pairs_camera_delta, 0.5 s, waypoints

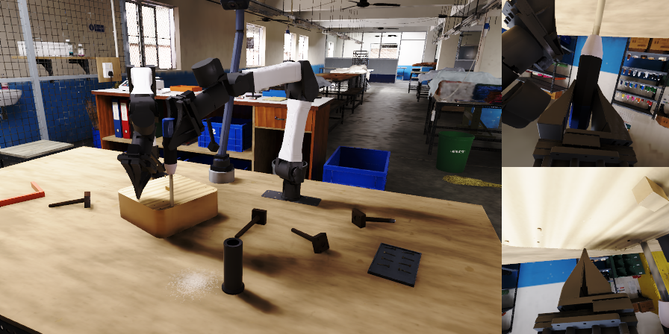R -308 77 954, -9 93 -34, 99 5 -11, 0. L -203 -56 869, -73 56 -40, 61 26 -75, 34. Camera 1220, 2 -95 -30

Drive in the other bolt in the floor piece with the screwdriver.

L: rotation rx=+0.0 ry=-0.1 rz=+0.0 grip=-10
